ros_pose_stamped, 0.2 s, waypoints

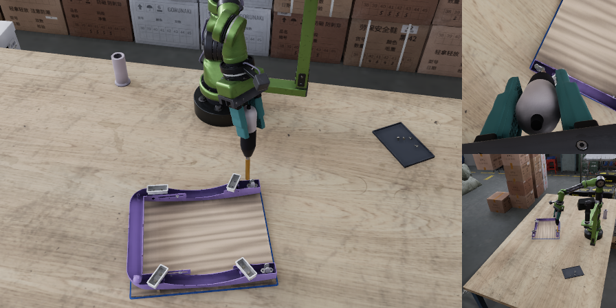R 317 125 229, 19 25 -95, 79 -61 0, 37. Camera 1114 230 961, -69 -13 -71, -18 98 0
pose: {position: {x: 0.3169, y: 0.1245, z: 0.2286}, orientation: {x: -0.885, y: -0.437, z: -0.143, w: 0.069}}
gripper: {position: 0.0367}

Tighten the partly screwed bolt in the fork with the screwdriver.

pose: {position: {x: 0.3167, y: 0.1246, z: 0.2297}, orientation: {x: -0.885, y: -0.438, z: -0.144, w: 0.069}}
gripper: {position: 0.0002}
